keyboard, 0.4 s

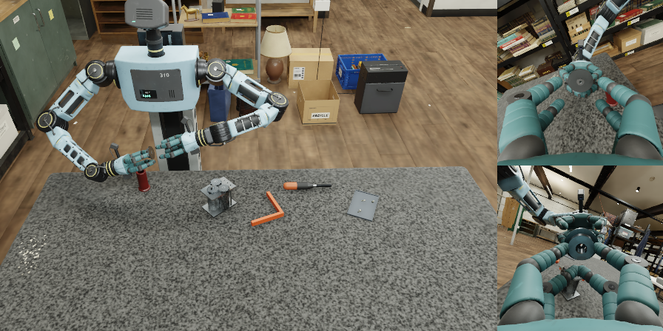R -367 932 1179, 95 -30 2, -9 -35 -93, 29, tips 19 -21 130, 19 24 130, -19 2 128, -19 -8 129. L -311 894 1185, -95 31 -2, 9 36 93, 48, tips 19 32 131, 19 -32 131, -19 -32 131, -19 32 131. Base. Camera 1146, 0 63 77, 100 0 0

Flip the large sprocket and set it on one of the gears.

R> x15 L> a15 f6 s1 i1 e1 j1
